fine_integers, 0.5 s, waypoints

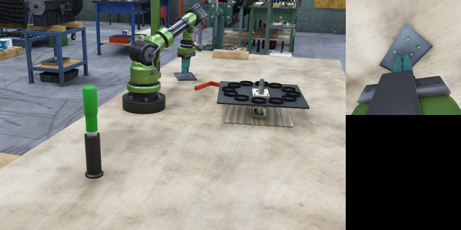R 17 532 35, -5 2 -100, 31 95 0, 6. Camera 563 -1418 504, -28 90 -33, 95 30 1
1661,53232,3532,-4838,-30473,-126,611

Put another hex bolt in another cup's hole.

17118,44423,9320,-11838,-31364,1459,0
